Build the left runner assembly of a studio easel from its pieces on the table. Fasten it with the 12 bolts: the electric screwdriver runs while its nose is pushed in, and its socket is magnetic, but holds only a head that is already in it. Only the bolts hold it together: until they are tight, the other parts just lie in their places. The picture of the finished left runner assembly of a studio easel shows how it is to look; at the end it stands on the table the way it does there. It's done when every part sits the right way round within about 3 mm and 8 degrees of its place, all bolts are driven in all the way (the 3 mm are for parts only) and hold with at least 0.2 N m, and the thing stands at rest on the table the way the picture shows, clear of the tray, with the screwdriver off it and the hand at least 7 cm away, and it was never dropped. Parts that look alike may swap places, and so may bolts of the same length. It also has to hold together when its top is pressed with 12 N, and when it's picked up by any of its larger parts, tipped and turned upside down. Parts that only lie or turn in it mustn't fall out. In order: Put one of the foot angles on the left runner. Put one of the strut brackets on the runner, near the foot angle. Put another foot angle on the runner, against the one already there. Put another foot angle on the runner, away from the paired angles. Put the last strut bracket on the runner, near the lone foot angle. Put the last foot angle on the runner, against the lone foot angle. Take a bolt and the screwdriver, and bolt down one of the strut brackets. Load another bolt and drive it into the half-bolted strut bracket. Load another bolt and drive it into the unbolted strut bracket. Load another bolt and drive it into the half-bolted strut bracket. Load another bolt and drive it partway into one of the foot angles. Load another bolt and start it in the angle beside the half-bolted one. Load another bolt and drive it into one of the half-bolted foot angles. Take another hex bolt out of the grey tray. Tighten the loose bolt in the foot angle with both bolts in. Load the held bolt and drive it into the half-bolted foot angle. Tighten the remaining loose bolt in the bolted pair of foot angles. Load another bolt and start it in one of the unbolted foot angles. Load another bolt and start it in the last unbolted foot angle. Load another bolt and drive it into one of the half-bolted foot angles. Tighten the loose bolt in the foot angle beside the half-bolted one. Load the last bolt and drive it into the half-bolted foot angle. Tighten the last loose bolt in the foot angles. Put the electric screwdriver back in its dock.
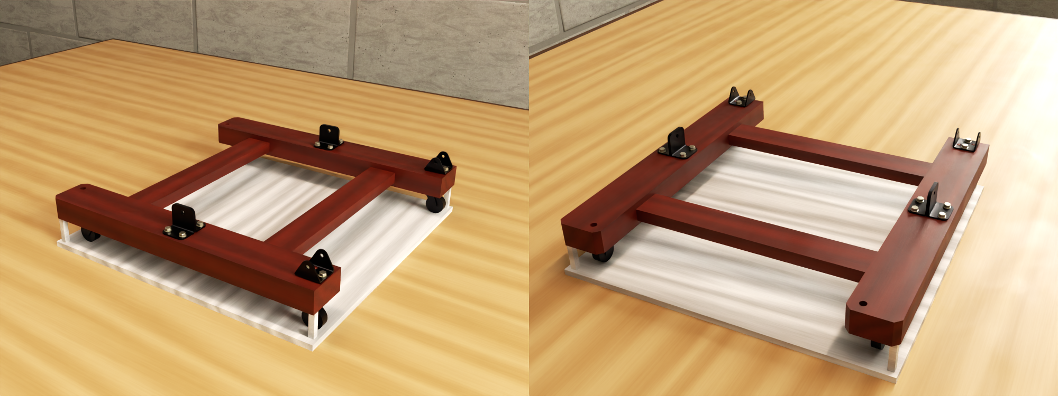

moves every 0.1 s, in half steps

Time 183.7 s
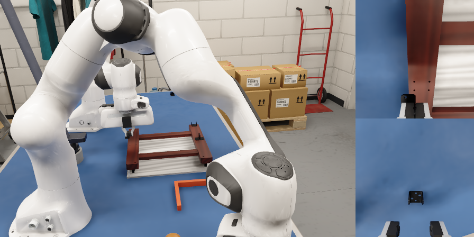C522 R537639366500600500593500464036e474515432 L445628528501600500599499512001e429497610

L500520500500500503500
L500528500
L501526502
L500518500
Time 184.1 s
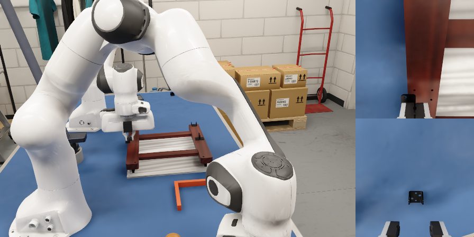C522 R537639366500600500593500464036e473515432 L445633528499600499599501512001e433500608

L501510502
L500506500500498500500
L502504499
L502504499
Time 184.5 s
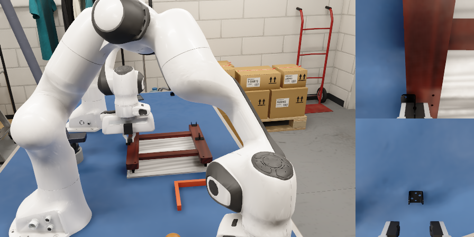C522 R537639366500600500593500464036e474515432 L445635528499600499599501513001e435501607

hold
L500504500
hold
L500502500500500500514
